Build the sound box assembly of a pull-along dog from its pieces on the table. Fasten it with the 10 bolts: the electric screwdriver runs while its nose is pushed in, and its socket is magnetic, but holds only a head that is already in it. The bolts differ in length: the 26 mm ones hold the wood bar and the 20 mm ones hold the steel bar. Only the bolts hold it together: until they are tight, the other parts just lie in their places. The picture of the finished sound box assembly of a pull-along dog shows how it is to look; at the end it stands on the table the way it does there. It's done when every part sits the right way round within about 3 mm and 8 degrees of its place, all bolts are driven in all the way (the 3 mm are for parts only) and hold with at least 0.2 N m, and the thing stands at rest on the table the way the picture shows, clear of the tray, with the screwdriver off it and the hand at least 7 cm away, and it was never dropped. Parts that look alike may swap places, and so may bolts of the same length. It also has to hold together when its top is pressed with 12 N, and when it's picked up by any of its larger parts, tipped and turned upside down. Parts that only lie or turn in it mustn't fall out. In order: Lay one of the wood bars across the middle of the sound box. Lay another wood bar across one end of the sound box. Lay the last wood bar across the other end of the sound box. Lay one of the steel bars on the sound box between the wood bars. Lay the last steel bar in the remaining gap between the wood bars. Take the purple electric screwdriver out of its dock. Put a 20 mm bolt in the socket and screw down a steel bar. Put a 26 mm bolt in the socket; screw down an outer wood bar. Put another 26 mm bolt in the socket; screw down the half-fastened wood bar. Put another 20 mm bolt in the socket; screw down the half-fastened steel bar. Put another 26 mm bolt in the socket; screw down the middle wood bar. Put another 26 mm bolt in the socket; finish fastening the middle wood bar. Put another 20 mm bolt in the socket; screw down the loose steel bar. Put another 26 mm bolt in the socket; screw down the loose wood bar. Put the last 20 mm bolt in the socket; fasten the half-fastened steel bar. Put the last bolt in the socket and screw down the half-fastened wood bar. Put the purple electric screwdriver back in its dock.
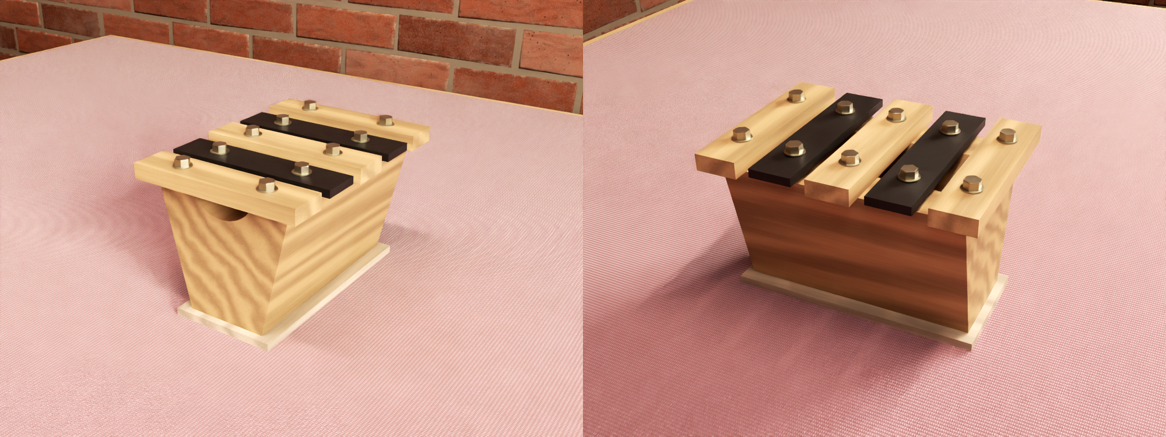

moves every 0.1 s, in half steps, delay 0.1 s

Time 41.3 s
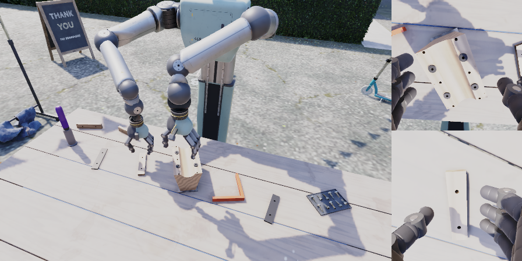C538 R441685448501600499599499514055t500463645i523536646m500536646r477536646e407580504 L490646410500600500405500532100t500559645i523442647m500442647r477442647e549543448

R507534470
R505532482498502500500
R504528492
R502522498 L502498504
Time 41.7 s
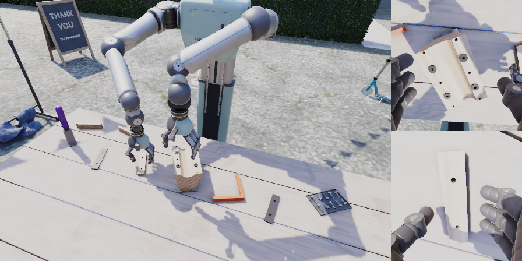C538 R442693441501600500599499512055t500463645i523536646m500536646r477536646e414585499 L490646410500600500405500532100t500559645i523442647m500442647r477442647e549543448

R502518502
R502510502
R502504502
hold
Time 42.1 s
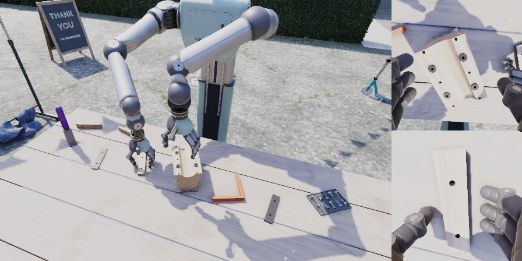C538 R442698441501600500599499512055t500463645i523536646m500536646r477536646e416587499 L490646410500600500405500532100t500559645i523442647m500442647r477442647e549543448

hold
Rt500499500
hold
hold
hold
hold
Ri500500501
hold
Ri500501501
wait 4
Rt500501500i500499500m500499500r500499500
Rt500505500i500495500m500496500r500496500
Rt500508500i500492500m500492500r500492500
Rt500511500i500488500m500490500r500490500
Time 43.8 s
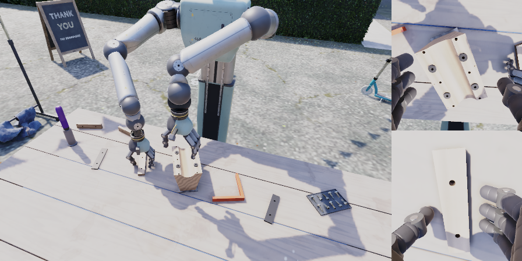C538 R442698440501600500599499512052t500464645i523535647m500534646r477534646e416587499 L490646410500600500405500532100t500559645i523442647m500442647r477442647e549543448

Rt500512500i500488500m500489500r500489500
R502502502t500512500i500487500m500488500r500488500
Rt500504499i500497499m500499500r500499500
Rt500517494i500490497m500492498r500492498
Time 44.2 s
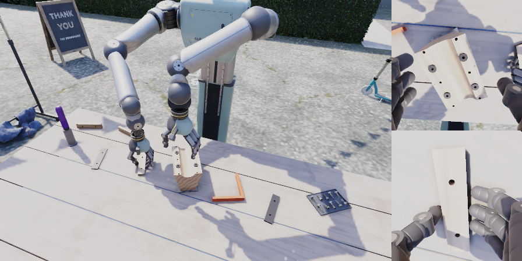C538 R442697440501600499599499512029t500475645i523525647m500521647r477521647e416587499 L490646410500600500405500532100t500559645i523442647m500442647r477442647e549543448

Rt500527488i500485495m500487495r500487495
Rt500531485i500483495m500482494r500483494
Rt500528486i500484495
Rt500529486i500483495m500481494r500482494
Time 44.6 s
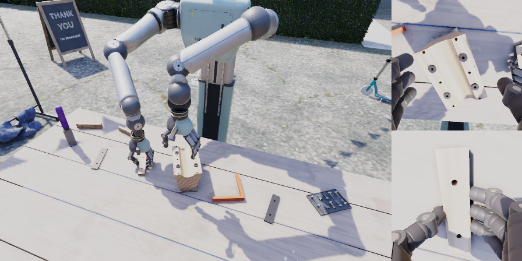C538 R442698440501600499599499512025t500479644i523521646m500521646r477521646e416587499 L490646410500600500405500532100t500559645i523442647m500442647r477442647e549543448

hold
hold
Ri500483494
hold
hold
hold
hold
hold
hold
hold
Rt500528487
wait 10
Rm500481493
hold
R502498504 L502496508502494502500
R502492504 L501492518502482506500
R500482502 L499488532504464508500
